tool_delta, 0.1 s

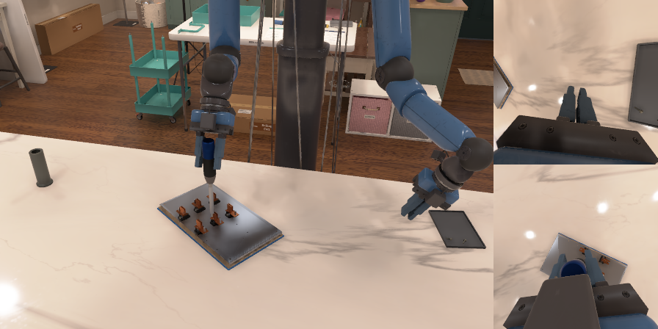R -92 539 893, -11 85 -51, -97 2 24, 35. L 411 681 892, -41 88 23, 86 45 -22, 9. Camera 747, 0 52 85, 100 0 0

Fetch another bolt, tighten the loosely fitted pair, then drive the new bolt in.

R501500500500500500465 L496548478481486525501
